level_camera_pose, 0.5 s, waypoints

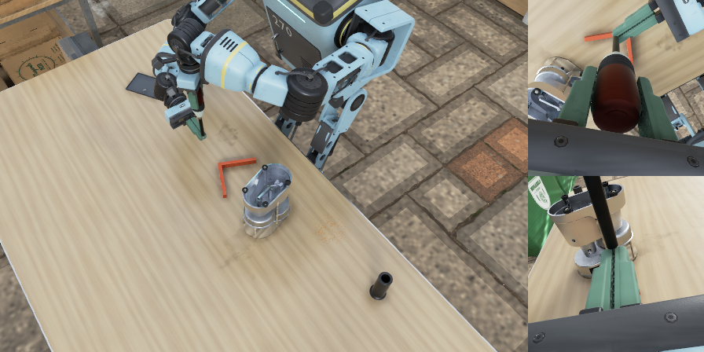R -187 1121 901, 59 19 -79, -80 0 -60, 1. L -181 952 892, 0 100 0, 21 0 98, 37. Base. Camera 1327, 0 83 56, 100 0 0
R453780475559519421420500440001 L455738473500600500521500598037 B500500500

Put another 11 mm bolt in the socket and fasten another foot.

R453780475559519421420500440000 L455738473500600500456500590027
